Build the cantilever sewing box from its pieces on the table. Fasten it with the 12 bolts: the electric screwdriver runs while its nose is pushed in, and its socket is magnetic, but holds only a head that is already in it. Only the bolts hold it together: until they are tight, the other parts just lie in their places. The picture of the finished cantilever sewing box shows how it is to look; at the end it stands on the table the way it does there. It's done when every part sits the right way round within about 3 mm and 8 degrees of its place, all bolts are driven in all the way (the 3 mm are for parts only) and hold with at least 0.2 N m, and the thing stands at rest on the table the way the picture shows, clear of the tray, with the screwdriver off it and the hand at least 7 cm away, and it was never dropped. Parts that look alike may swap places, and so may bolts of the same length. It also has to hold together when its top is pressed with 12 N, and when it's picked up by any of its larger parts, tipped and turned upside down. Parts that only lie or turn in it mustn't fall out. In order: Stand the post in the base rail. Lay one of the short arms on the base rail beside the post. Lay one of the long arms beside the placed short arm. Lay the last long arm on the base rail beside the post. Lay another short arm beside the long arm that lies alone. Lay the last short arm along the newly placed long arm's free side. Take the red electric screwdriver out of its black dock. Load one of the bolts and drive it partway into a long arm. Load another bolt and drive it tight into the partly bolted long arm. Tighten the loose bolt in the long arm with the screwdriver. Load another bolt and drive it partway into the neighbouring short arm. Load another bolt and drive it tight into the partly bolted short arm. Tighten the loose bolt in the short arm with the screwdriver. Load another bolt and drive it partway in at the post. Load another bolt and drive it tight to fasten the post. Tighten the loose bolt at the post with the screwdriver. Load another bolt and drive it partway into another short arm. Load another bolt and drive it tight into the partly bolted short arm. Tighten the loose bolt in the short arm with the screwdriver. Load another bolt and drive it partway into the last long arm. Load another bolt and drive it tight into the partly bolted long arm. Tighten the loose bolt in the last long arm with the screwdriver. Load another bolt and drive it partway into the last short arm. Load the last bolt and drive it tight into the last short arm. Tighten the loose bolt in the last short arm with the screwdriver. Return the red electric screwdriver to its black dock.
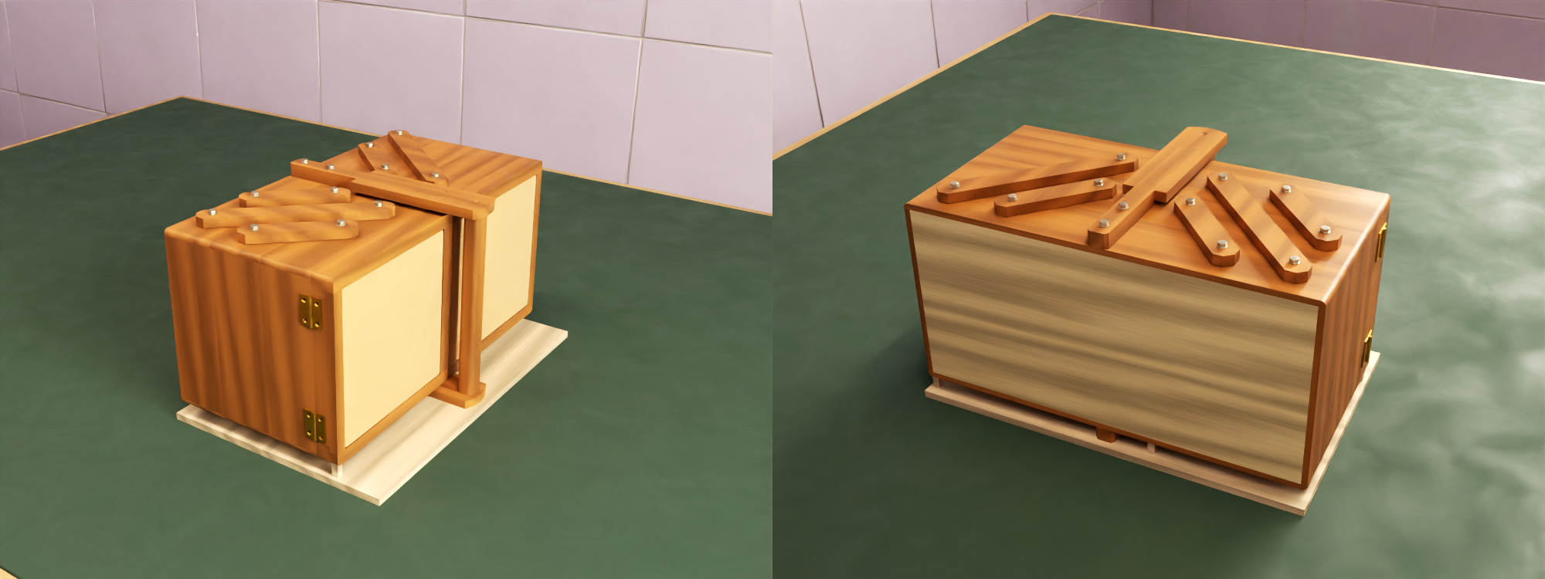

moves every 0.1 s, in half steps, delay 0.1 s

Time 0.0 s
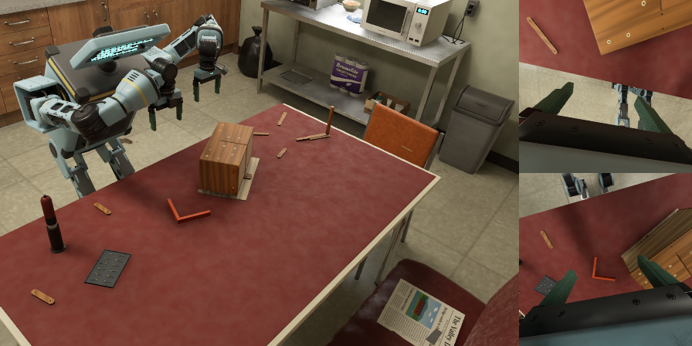C536 R432721620500600500567500575110e379696572 L463727692500600501434500425110e456677769

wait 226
B501503500
B502508500
B502513500
B503517500
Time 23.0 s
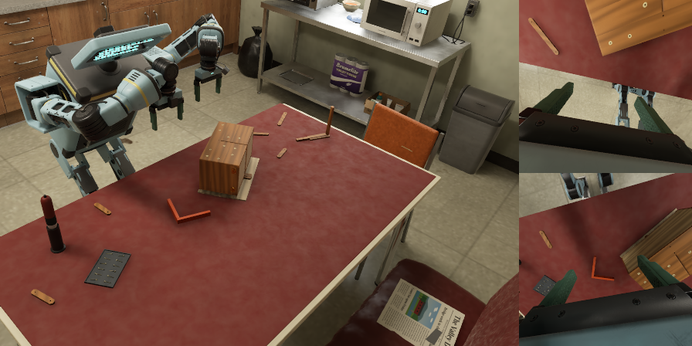C536 R433721621501600500567500575110e380696573 L464726693500600501434501425110e457677770

B504521500
B505524499
B506528499
B506531500
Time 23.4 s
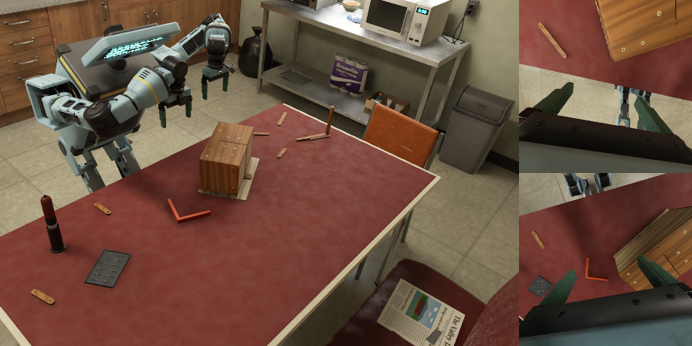C536 R441721627501600500567500574110e387696579 L473726699500600501434501425110e465677775

B507534500
B507535500
B507536499
B507537499
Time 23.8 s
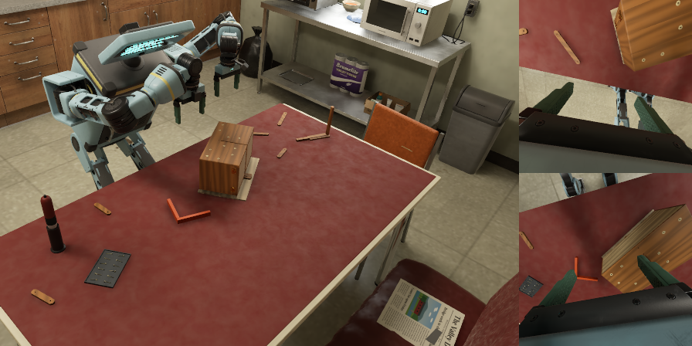C536 R454721637500600500567500574110e399696587 L485727709500600501434500425110e477677784

B508537500
B508536500
B507535500
B506533499
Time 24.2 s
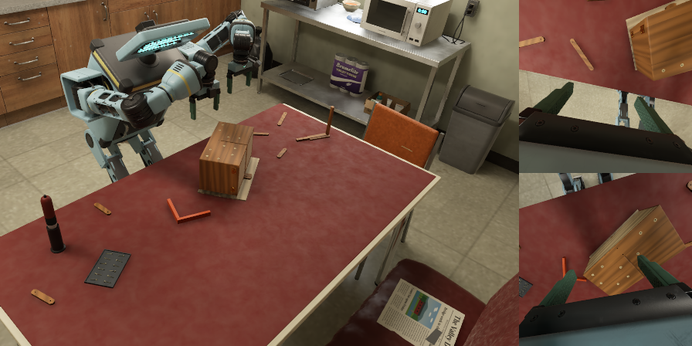C536 R467721646500600500567500574110e412696597 L498727718500600501433500425110e490677794

B506530499
B506528500
B505525500
B504521500
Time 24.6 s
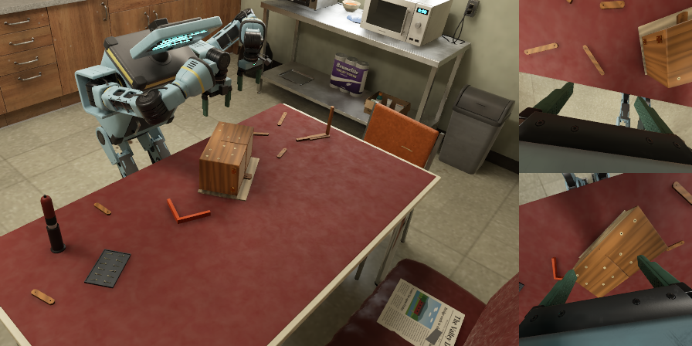C536 R477721654500600500567500574110e423696606 L509727726500600500433500425110e501677802

B503516500
B503512500
B502507500
hold
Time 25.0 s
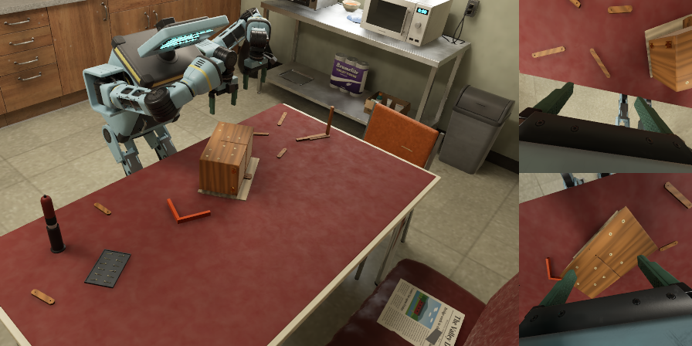C536 R483721658500600500567500574110e429696610 L515727731500600500433500426110e507677807

hold
hold
hold
hold
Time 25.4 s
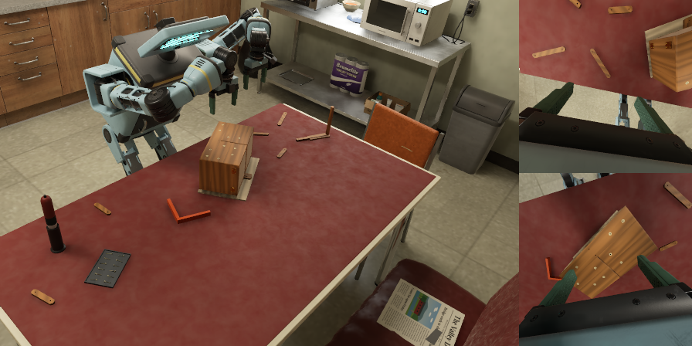C536 R483721658501600500567500574110e430696611 L514726730500600501433500426110e508677807

hold
hold
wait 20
R499500502
R500500504503502499500
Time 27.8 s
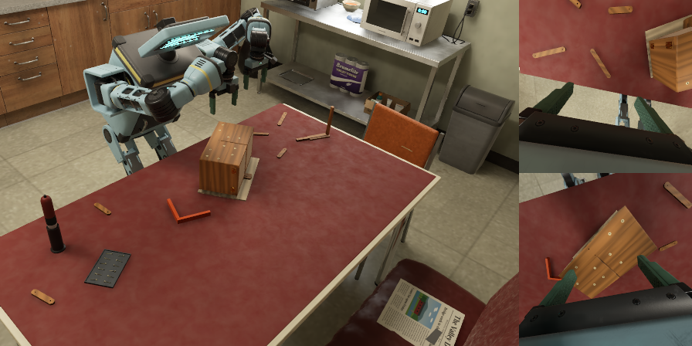C536 R483721658500600500567500574110e430696611 L515727731500600501433500425110e508677807

R500502511506502500500
R501502515509504499500e497496497
R501502520511506498500
R502502524513508499500e493494495
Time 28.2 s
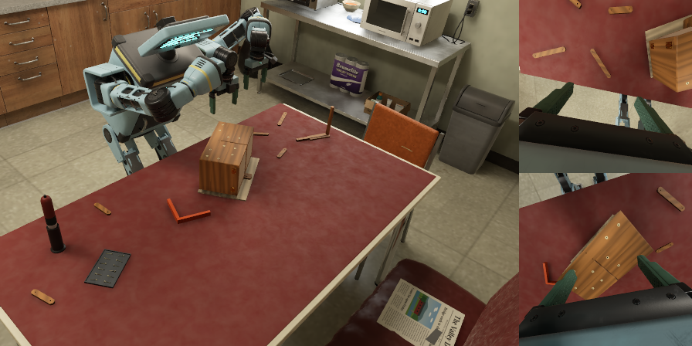C536 R483721661501600505569496572110e430696610 L515726731500600501433501426110e508676807

R501504530517510500500e493494495
R499498536520512499500e493494495
R498496540523512500500e492494493
R498496544527514502500e492496493
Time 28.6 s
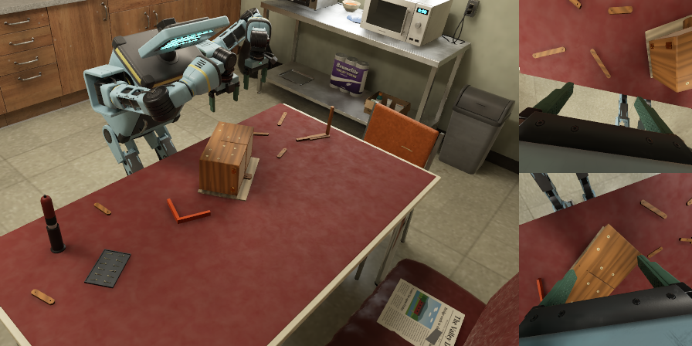C536 R483722668503598518574486566110e429695610 L515727731500600500433500425110e508677807

R499492549529518502500e490492492
R498492551532520506500e490496492
R498482555536522507500e488492491
R498480555537526510500e489494489
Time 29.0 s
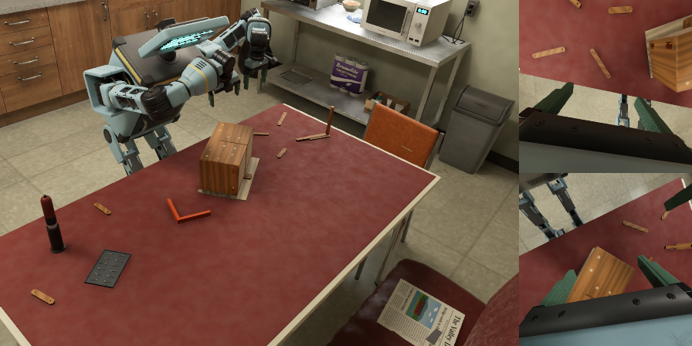C536 R483720679504592540583475550110e427693608 L515727731500600501433500425110e508677807

R498474555538528512500e487492489
R501470554543530516500e487494489
R504466551544534519500e485496488
R509456548545536521500e485490490
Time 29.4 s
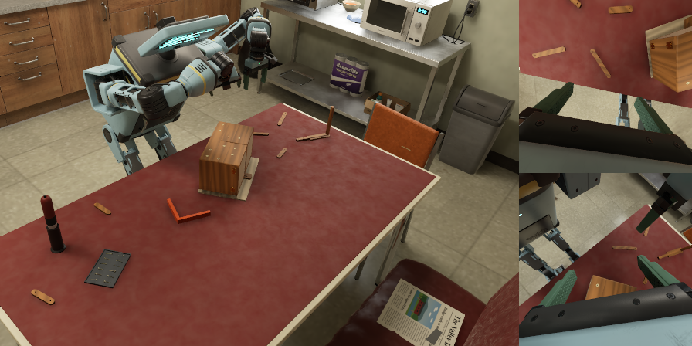C536 R483714691507576564594474522110e424692606 L515727731500600501433500426110e508676807

R513452544548538525500e485492490
R519446535550540527500e483492487
R524442526552544532500e483492487
R530440516553544535500e482492487
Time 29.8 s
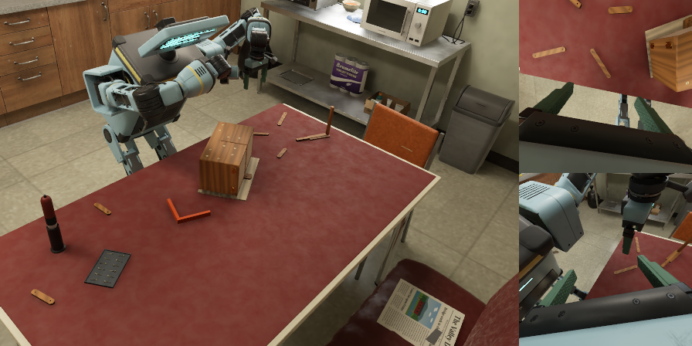C536 R486703700517551584599492485110e421689604 L515726731500600500433500426110e508677807

R539442504554546538500e482494487
R545440489557548541500e479494488
R551440472558550543500
R556444455562550545500e476494485
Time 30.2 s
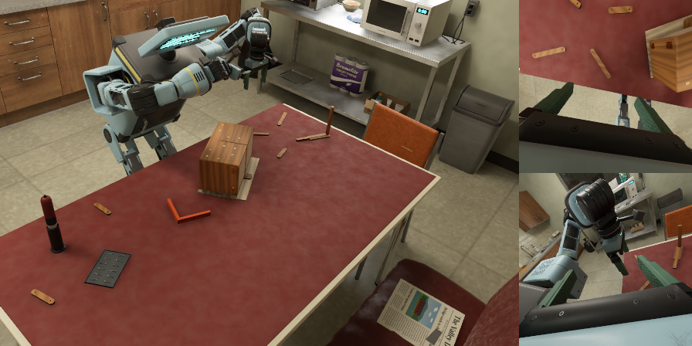C536 R495690700538522590584534457110e417687601 L515727731500600501433500425110e508677807

R559444435565552544500
R561454412568556547500
R557462393572556548500
R550470378574556547500
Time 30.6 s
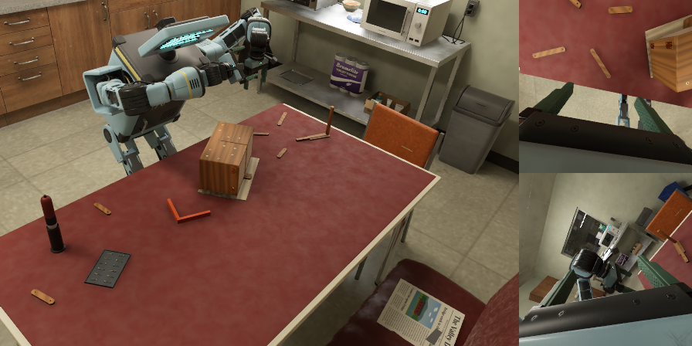C536 R508679684569499573544580459110e410686597 L515727730500600501433500426110e508676807

R541484364577558546500
R529496350577558544500
R512512344578558542500e453508476
R497528343579558540500
